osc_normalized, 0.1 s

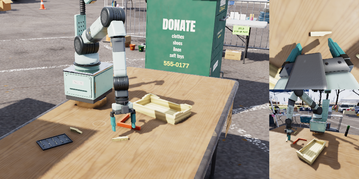R 381 -324 54, 13 -13 -98, -70 -71 0, 94. Camera 987 -1631 770, -37 87 -34, 92 39 2

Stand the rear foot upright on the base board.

[-0.013, -0.060, -0.022, -0.001, -0.005, -0.065, -0.99]
